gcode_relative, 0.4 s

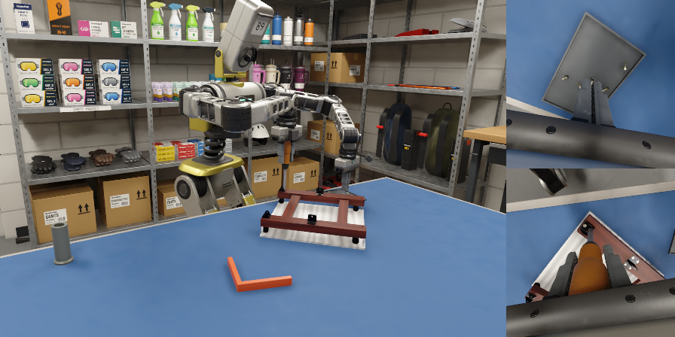R 324 -30 178, -1 0 -100, 26 97 0, 35. L 462 201 42, 0 0 -100, -11 -99 0, 2. Base. Camera 1036 -1170 507, -58 77 -26, 80 60 1

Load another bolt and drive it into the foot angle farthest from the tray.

T1 G91 G1 X0.0 Y0.0 Z0.0 A0.0 B0.0 C0.0 S0.3
T2 G91 G1 X-7.5 Y-13.8 Z9.1 A0.0 B-0.2 C33.5 S0.0
